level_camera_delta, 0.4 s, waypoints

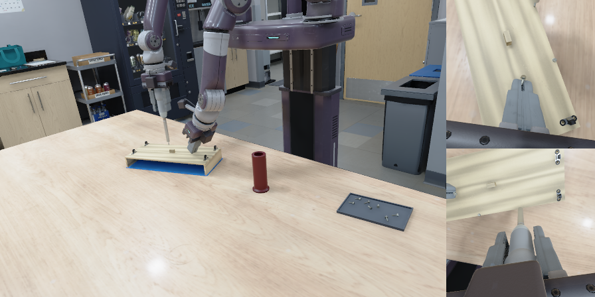R -246 303 1144, 0 100 -1, -93 1 38, 35. L -144 419 1028, -39 81 43, 74 0 67, 2. Base. Camera 487, -4 39 92, 99 10 0

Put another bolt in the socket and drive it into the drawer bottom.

R500504500500500500465 L500500500500500500498 B500500500
